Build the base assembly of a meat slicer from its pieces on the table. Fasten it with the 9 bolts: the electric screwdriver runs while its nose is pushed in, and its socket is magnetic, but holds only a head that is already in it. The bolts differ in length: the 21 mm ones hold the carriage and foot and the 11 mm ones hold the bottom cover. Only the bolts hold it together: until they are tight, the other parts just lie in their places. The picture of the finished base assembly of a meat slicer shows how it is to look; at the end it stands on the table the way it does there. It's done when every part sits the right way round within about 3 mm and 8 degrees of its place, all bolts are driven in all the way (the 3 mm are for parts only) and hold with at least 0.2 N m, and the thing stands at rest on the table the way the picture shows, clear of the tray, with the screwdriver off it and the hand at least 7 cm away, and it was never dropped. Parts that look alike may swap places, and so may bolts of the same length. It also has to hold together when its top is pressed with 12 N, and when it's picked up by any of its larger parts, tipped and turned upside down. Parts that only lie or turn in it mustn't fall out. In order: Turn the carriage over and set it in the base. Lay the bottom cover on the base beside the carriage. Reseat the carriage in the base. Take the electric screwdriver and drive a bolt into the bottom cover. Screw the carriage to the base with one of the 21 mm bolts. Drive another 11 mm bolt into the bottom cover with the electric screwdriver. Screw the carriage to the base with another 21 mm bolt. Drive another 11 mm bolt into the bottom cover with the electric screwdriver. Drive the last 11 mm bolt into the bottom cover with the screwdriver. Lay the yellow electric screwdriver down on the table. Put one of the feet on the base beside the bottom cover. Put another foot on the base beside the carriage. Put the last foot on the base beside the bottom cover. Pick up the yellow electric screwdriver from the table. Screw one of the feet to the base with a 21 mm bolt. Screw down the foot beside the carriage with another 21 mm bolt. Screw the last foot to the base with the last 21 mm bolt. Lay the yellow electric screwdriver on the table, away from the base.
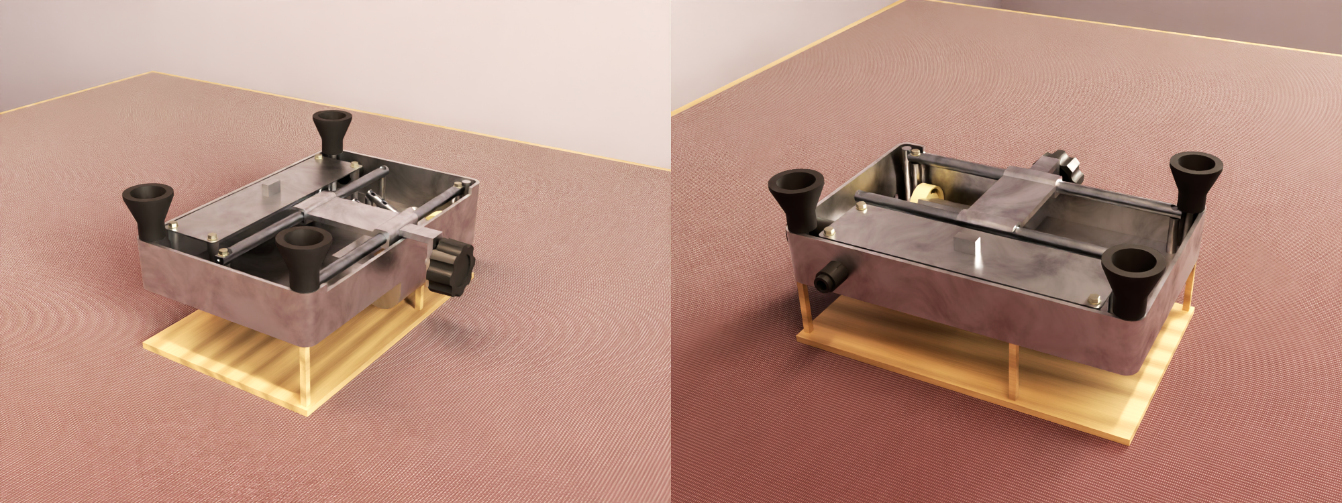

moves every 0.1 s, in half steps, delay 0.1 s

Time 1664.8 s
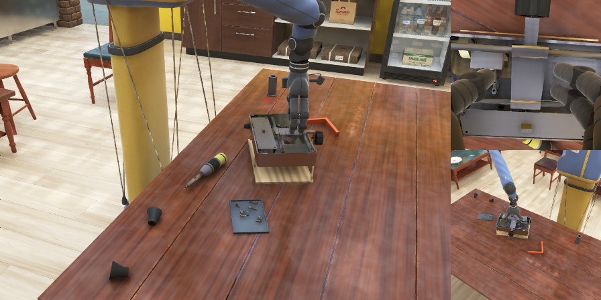C529 R557654576500600499505499400070t500451677i515543678m485544678e479522518

Rt500515497i500487498m500486498
Rt500503500i500502500m500502500
hold
hold
Rt500497500
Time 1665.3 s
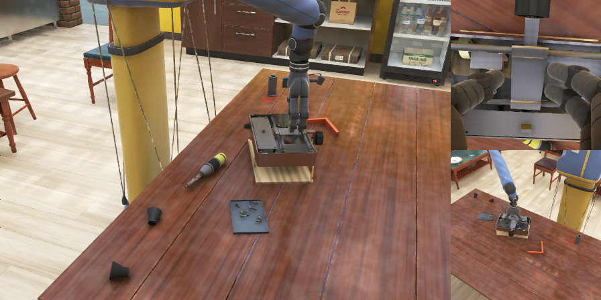C529 R557655576500600499505499400057t500459676i515538678m485539678e479522518

hold
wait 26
R498502502
R498508504
R498514504
R500516502
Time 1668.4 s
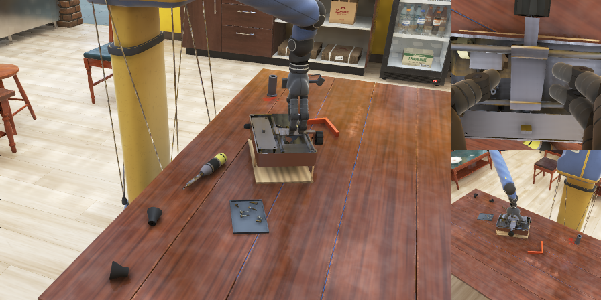C529 R557656576500600499505499400063t500456676i515542678m485542678e479522518

R500516502
R498514506
R498508506
hold
hold
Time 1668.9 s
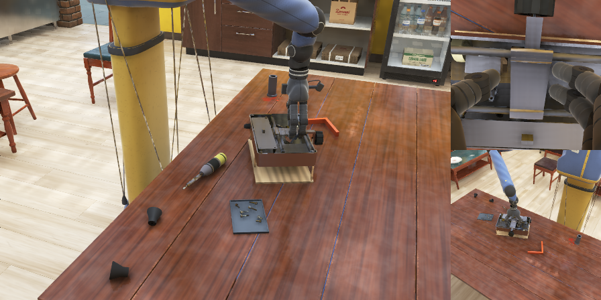C529 R557660577500600499505499400063t500456676i515542678m485542678e480525519

hold
hold
hold
R498498502
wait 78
R500498504
R500500504
hold
hold
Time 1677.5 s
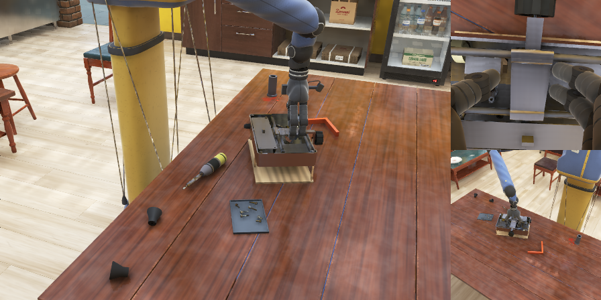C529 R557661577500600499505499400063t500456676i515542678m485542678e480525519

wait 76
Rt500502500i500499500m500499500
Rt500508499i500494499m500494499
Rt500514497i500489498m500489498
Rt500518496i500486498m500486498
Rt500497501i500501501m500501501
Rt500491502
Rt500489502i500505501m500505501
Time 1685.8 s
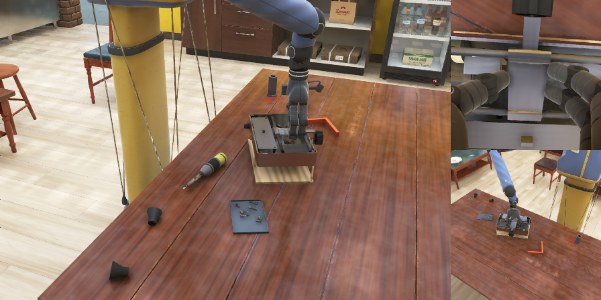C529 R557661576500600499505499400045t500468675i515535677m485535677e480525519

Rt500495501
Rt500499500i500501500m500501500
Rt500501500
hold
hold
hold
Ri500499500
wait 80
R500498500
hold
hold
